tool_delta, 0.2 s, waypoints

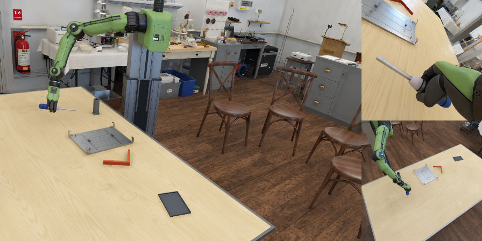R -650 829 1784, -17 98 7, 23 11 -97, 8, tips 15 36 122, 24 59 124, 7 59 124, -10 44 56. Base. Camera 1657, 6 40 91, 99 -15 0

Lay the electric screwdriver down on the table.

R501496503501503509492t501522491i498488496m499493497r500500500 B500500500
